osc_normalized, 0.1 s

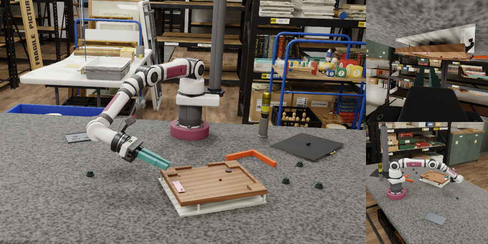R 524 -61 95, 24 92 -32, -97 25 0, 11. Camera 1596 27 608, -94 -3 -33, -5 100 4

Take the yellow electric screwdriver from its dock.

[-0.045, 0.037, 0.020, -0.034, -0.071, 0.059, 0.72]
